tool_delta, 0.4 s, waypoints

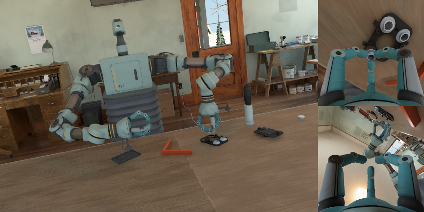R -91 345 1079, 99 0 14, -14 0 99, 23, tips 0 -20 133, 16 9 132, -17 10 132. L 182 456 1165, 0 100 0, 11 0 -99, 17, tips 0 17 132, 14 -8 132, -14 -8 132. Base. Camera 1247, -4 24 97, 99 15 0

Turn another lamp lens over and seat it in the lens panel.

R501500499501501500499t500500500i500500500m500500500 L500499504500500500497t500500500i499500499m501500499 B500499500
